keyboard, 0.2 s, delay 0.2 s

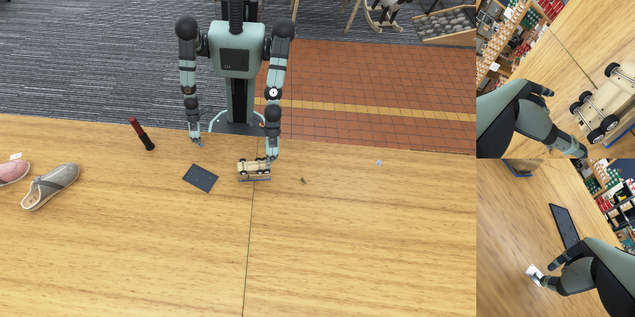R -208 945 634, 0 100 0, 5 0 -100, 4, tips 12 27 105, 13 51 106, 5 36 62, -9 34 55. L 116 836 471, 0 100 0, -5 0 100, 61, tips 12 11 103, 13 -89 104, 5 -37 62, -8 -34 55. Base. Camera 983, -1 87 49, 100 1 0

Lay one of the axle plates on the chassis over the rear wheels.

L> x1
